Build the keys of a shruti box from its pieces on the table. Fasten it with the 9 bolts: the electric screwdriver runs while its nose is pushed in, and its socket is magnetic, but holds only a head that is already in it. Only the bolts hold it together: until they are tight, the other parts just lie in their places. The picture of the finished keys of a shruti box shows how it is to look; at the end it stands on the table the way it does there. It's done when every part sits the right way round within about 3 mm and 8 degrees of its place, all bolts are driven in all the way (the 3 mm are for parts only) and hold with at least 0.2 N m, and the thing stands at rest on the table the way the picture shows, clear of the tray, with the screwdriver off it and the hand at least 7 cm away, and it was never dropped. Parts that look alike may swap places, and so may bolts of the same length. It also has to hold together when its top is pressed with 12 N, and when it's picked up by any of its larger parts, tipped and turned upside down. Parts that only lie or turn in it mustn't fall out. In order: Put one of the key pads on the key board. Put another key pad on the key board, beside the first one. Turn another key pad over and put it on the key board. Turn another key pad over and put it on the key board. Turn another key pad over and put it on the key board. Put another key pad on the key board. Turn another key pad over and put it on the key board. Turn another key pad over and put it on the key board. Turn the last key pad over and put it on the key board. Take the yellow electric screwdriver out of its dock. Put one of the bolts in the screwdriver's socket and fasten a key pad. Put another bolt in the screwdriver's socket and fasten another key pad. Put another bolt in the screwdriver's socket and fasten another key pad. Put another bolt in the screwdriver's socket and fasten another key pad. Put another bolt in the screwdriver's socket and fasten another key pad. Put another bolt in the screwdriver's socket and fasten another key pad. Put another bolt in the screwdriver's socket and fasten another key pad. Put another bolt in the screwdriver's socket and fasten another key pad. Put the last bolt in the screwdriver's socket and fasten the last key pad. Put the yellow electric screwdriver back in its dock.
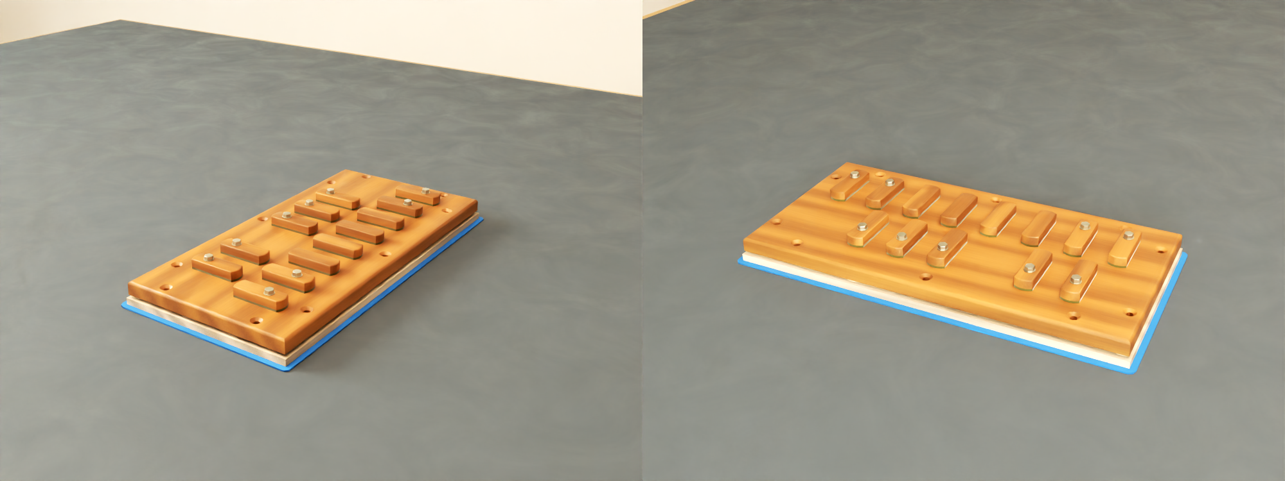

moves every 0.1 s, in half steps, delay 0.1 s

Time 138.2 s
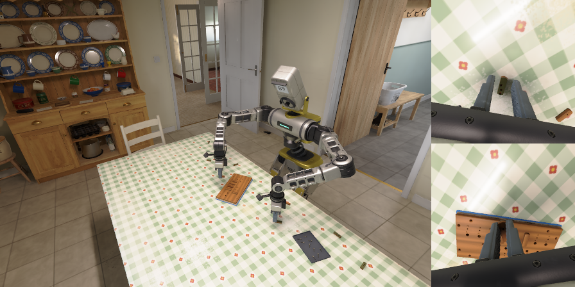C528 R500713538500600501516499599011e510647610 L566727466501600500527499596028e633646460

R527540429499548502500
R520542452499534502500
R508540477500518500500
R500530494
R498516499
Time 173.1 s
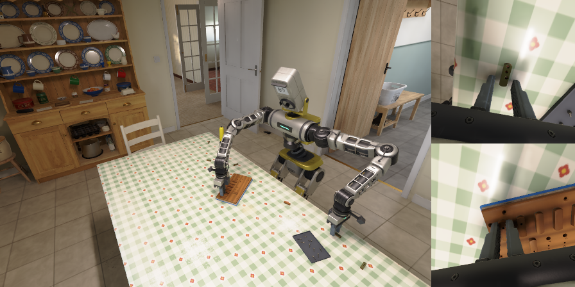C528 R502727517503600499547500588011e525648581 L634733445499600501415500447028e689644477

L500500500501500498472
hold
hold
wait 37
R501506502
R504506501
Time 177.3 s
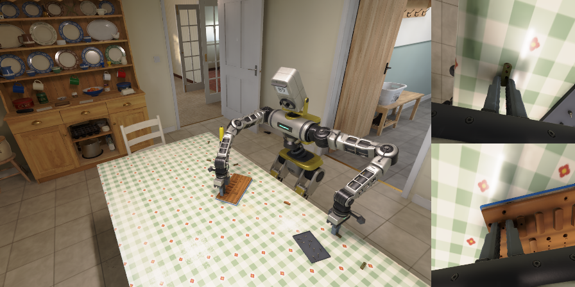C528 R502727517502600499547500588011e525648581 L634733445500600501415501447010e689644477

R504504501
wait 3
R502508501
hold
R500510500
L498502499
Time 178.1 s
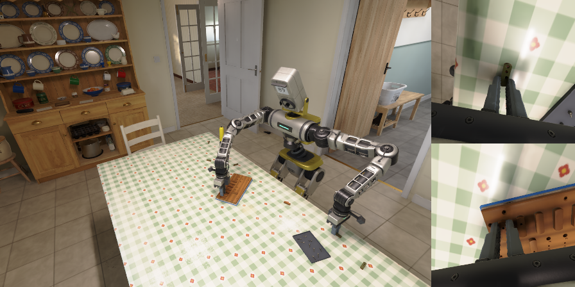C528 R502727517502600499548500588011e525648581 L634733445500600501415501447010e689644477

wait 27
R502508501
hold
R502506501
R504506499
hold
hold
hold
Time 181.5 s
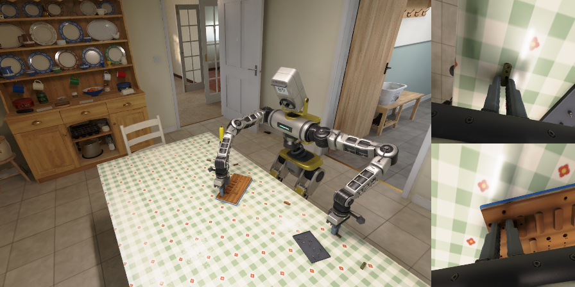C528 R502727517502600499548500588011e525648581 L634733445500600501415501447010e689644476

R504508499
hold
R502508499
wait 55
R504502499
R504496499
R502492499
hold
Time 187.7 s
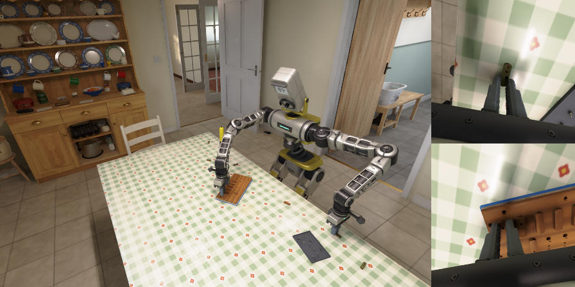C528 R502727517502600499548500588011e525648581 L634733445500600501415501447010e689644476

R500500500
R500504500
R500506500
R500506500
R499508502
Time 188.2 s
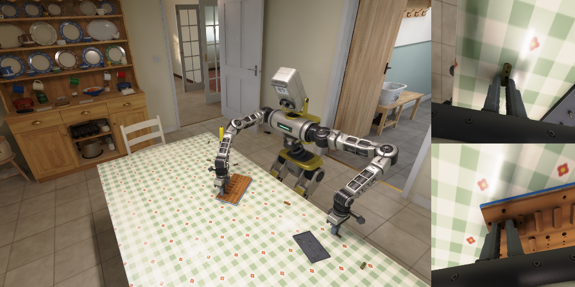C528 R502727517502600499547500588011e525648581 L634733445500600501415501447010e689644476

R499510502
hold
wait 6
R499510502501498498500
hold
hold
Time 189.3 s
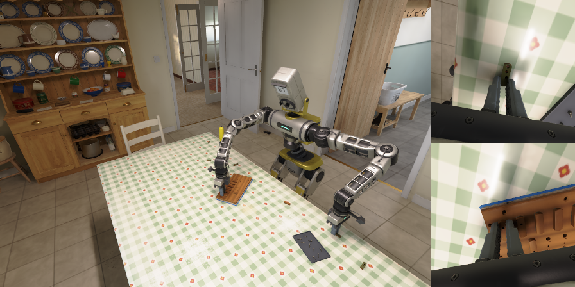C528 R502727517503600499547500588011e525648581 L634733445500600501415501447010e689644476

R502506501500500500500
hold
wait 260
R502506501501500498514
R502506501501500498508
R500504500500500500500
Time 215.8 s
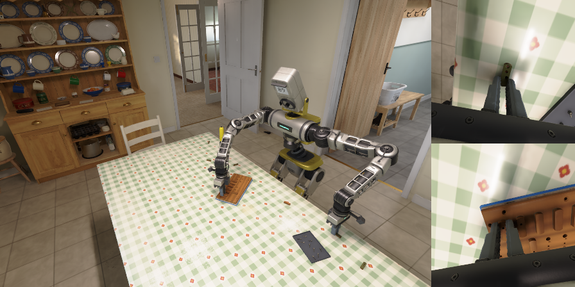C528 R502727517503600499547500588023e525649581 L634733445500600501415501447010e689644476

hold
R498498499 L500498500
R500484500 L500486500
R502466499499504498500 L497470503501502502500
R513452504490522491500 L479460521510512509500
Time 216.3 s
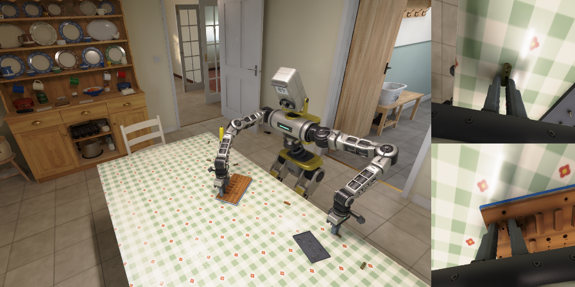C528 R502727517503600499547500588019e525648581 L634732445500600501415501447010e689644477

R529450508482542484500 L461458541521522514500
R538450513476560474500 L441462560531530523500
R546450513474570466500 L429466573537538531500
R548446514477574458500 L424464576537540538500
R549444518478572452500 L423460574536538541500
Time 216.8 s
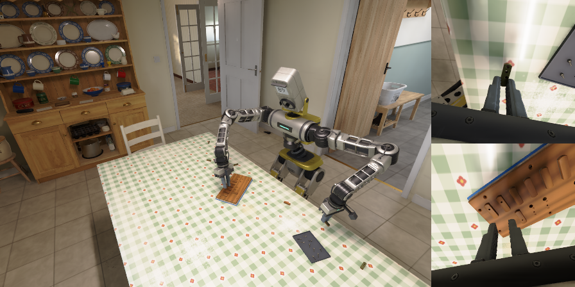C528 R510714519515596478579501561019e516636597 L622721458486596523406494467010e689644477

R551442519482570447500 L423458574533536545500
R553442517485568444500 L425458574531534546500
R553444517488562438500 L427462575530532548500
R551446519489558435500e493498575 L425464572529530552500
R550446521492554431500e497494568 L424464570526526553500
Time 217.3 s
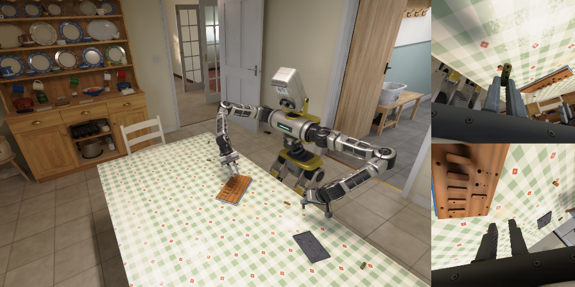C528 R522699524533580450594468510019e511630620 L603711476465576555407464491010e684647473

R550444521494550427500e501490561 L424460570526524555500
R550442521497544424500e503494555 L425462572525520559500
R547444518499538423500e505504549 L425464572522516560500
R542456506500528435500e502510530 L426462570522512560500e448530479
R538472492499518454500e498512506 L428460571522508560500
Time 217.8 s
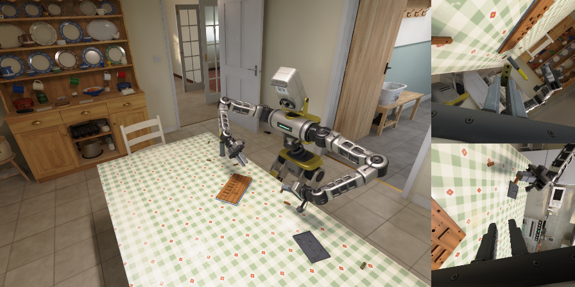C528 R537683530548546426542413474019e511629636 L580700497450533580440420495010e673653467

R531490480499510473500 L428458569522504562500
R526504476e494510476 L429460567520502562500
R514506481499500498500 L430456563520496562500
L437456561520494560500
L453464549516492546500
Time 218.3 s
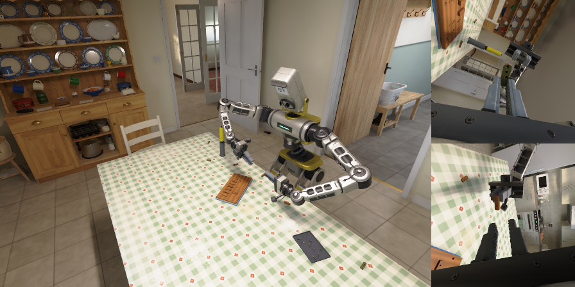C528 R544680525551534421519406471019e510631634 L560689515447486584492403479010e655666463

R499498502500500500500 L468474532512492532500
L483486516506496516500
hold
L500500500500500500500
hold
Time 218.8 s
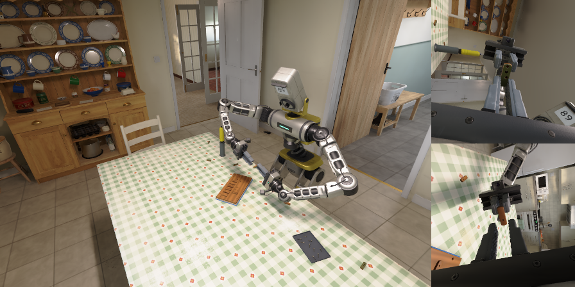C528 R544680525551534421519406471019e510631634 L552683523450465579518406470010e646675465

hold
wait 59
R503502497
R507504490501500498500
R511508482
R514508479501500498500
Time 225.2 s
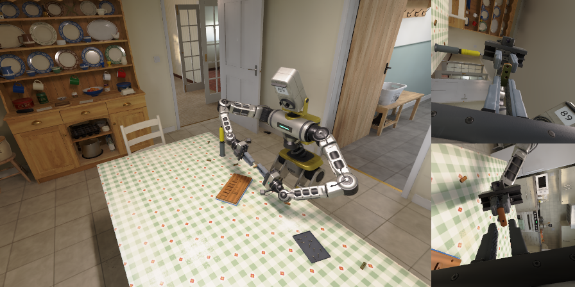C528 R545681524551534421518406471019e510632633 L552683523450465579518406470010e646675465

R514508479e499498473
R511508482
R506506487
hold
R501500498500500500481
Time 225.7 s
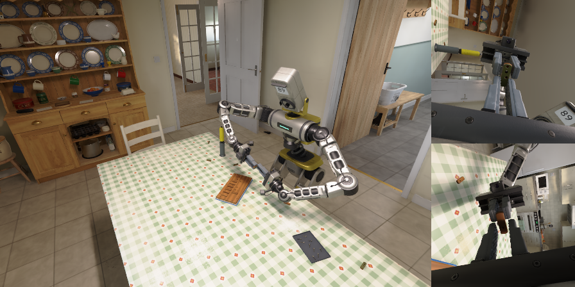C528 R548683519551534421518406471019e510633627 L552683523450465579518406470010e646675465

hold
hold
hold
L500500500500500500518
hold
hold
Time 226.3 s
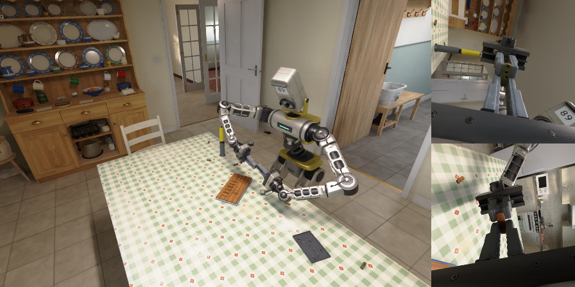C528 R548683519551534421518406471011e510633627 L552683523450465579518406470025e646675465

hold
L504504493
L514510479
R496498505499500502500 L527516462500502492500
R492494514499498504500 L539520444501508473500
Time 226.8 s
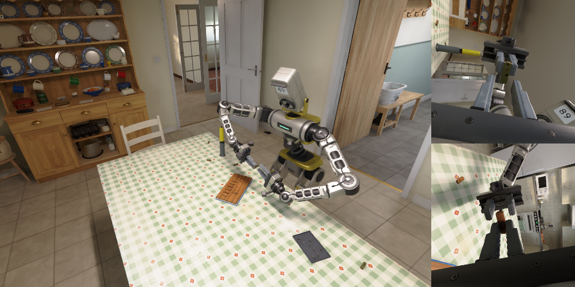C528 R548682519551534421518406471011e510633627 L554684520450466579518406470028e647675465

R488496521495492519500 L546524432501512452500
R488508521486482544500 L550530425500514434500
R486518519480472563500 L555532422501512423500
R485522517478466571500 L560530421503506418500
R485522515477462573500 L562530420505500418500
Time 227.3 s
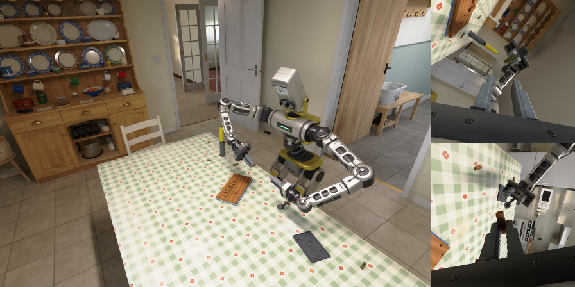C528 R545684525550543424553416488011e511629630 L568692501446493584464412470028e660663463

R487522515477460573500 L561530417505496418500
R487524515478458571500 L558532414503490418500
R489526518478454569500 L560532413503484418500
R489524518479452567500 L562532414502478420500
R489522518481450565500 L564530414502474421500
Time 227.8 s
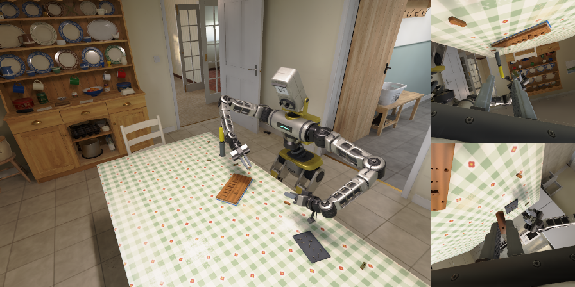C528 R541691529545559432590469532011e512624629 L585700478448532580416462461028e671654466

R488522520481448565500 L564528414500470425500
R486522519482446563500 L562528412498464427500
R486522519485442560500 L561528411495458428500
R485522517486440558500 L561524409494454432500
R485522515486438558500 L561522409491452435500
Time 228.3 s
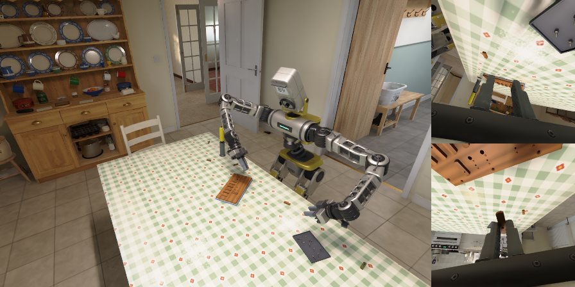C528 R538697534538573443562526574011e513622628 L603708454459565563428519433028e675651468

R487522517486438556500 L561524409491448437500
R486520519489436553500 L561524409487442442500
R484518518492434552500 L562522405484440446500
R484520518492430550500 L563522403483438449500
R486522519493428546500 L561524403480436455500
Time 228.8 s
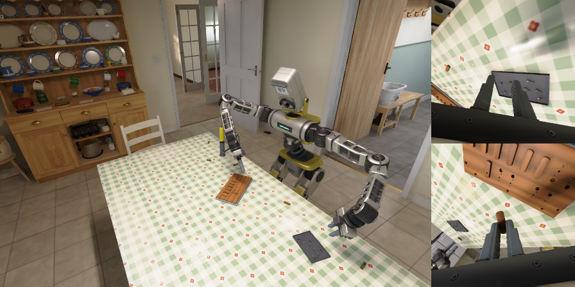C528 R534702539529584455489550586011e513621627 L621713429475589538488536407028e674651467

R486522521494428544500 L561524403476434460500
R486520521494428542500 L561522403473432463500e481496493
R488520520497426541500 L556526412473436470500
R489520518499424539500 L547532428476446476500
R488520520500422535500 L533538451482462484500
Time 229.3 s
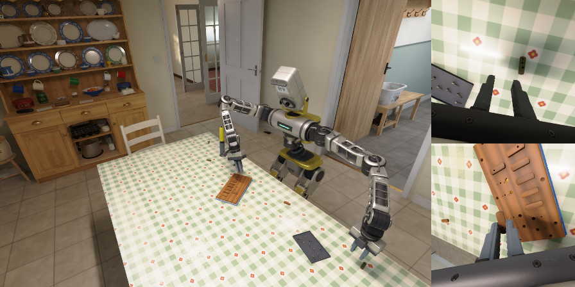C528 R530708545521593468421535551011e512623625 L637720405495600508553509416028e669651465

R486518519501420532500 L513536475488480492500
R486520519504420530500 L500528492
R486520519504420528500 L499516498
R488520520506418524500 L500504500500500500500
R488520520508418523500
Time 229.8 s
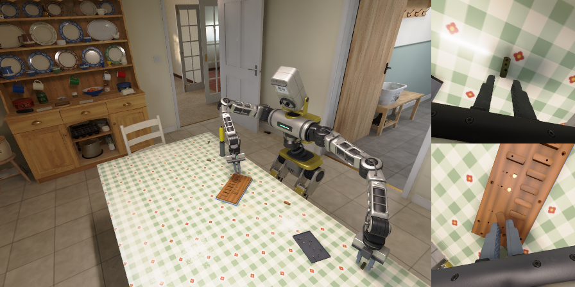C528 R526713550511598483402508481011e511626623 L640727400500600500564500423028e666653464

R486520519509418521500
R486518519512416518500e504502480
R489520518513424514500
R490526514511438512500
R493534510507458506500
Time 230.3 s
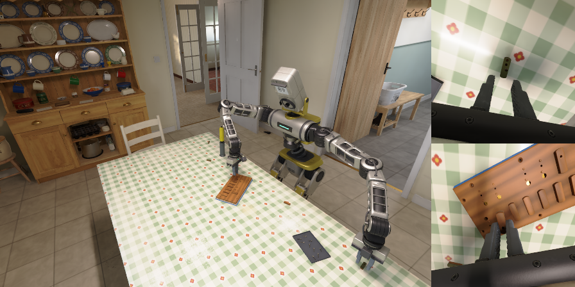C528 R523719554502600498440499420011e511628618 L640727400500600500564500423028e666654464

R496536505503478503500
R499528502
hold
R500502500
hold
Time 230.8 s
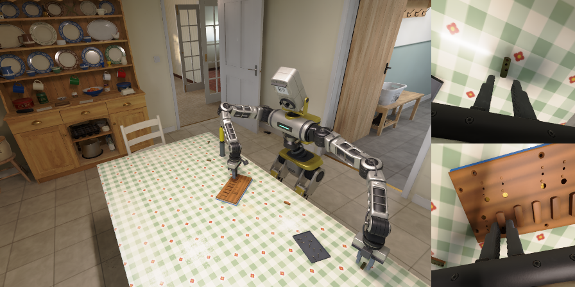C528 R522725555500600500453500412011e511632615 L640727400500600500564500423028e666654464

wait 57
L500502500
R500502500 L502514501
R500504500501500502500 L503526503
R500506500 L503528503
R500508500 L501524502
R500508500 L500514500
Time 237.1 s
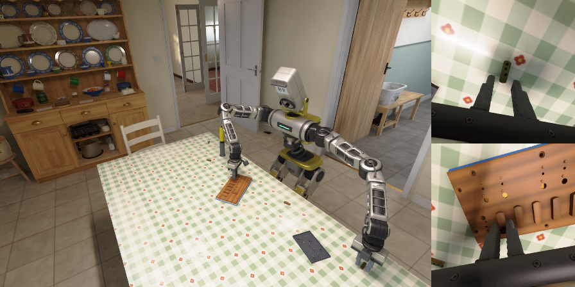C528 R522726555499600501452500412011e511632614 L641731400500600500564500423028e666655464

R500506500
R500506500 L500500500
R500508500 L500500500500500500471
hold
hold
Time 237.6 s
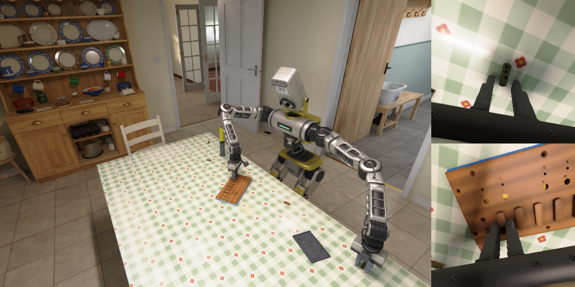C528 R522728555499600501452500412011e511633614 L641733400500600500564500423020e665656464

hold
hold
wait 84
R500504500500500500514
R500504500500500500508
L500500500
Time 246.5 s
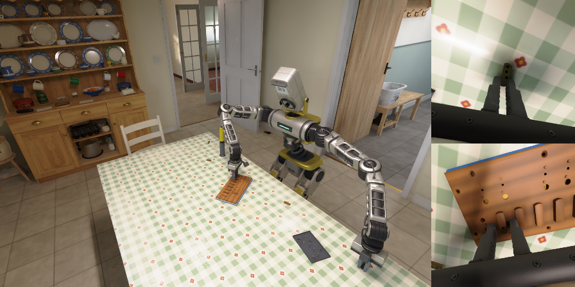C528 R522728555499600501452500412023e511633614 L641733400500600500564500423011e665656464

R501486498 L499486502
R502468499498502499500 L497468503
R508452488490520493500 L482458520509500507500
R516446473480542484500 L461460541520502512500
R524446459474558474500 L441466562529502516500
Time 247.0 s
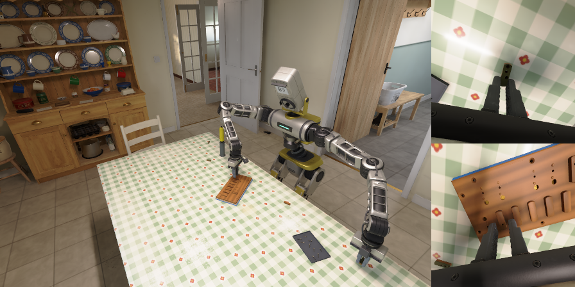C528 R523721553502600495444497418019e511631617 L638726403496600504564506423011e668654465

R529448450472568467500e498496535 L431474576533502522500
R527446447474572461500 L427474581535502524500
R525440449475572456500 L429470582537504523500
R525440449479570448500 L428468586537504523500
R527440449481566443500 L427468587537502525500
